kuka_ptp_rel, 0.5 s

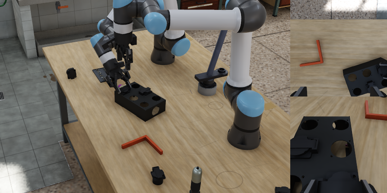R joints 6 15 123 124 46 71, 457 -77 851, -24 68 -70, 94 33 0, 62. L joints 15 6 81 87 90 15, 541 148 1124, 0 0 -100, 0 -100 0, 85. Camera 1084 1538 1946, -35 -76 -55, -91 41 2

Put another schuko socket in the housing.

R: PTP_REL {A1 0.12, A2 -0.19, A3 -0.14, A4 -0.24, A5 -0.02, A6 0.18}
R: GRIP(76.2)
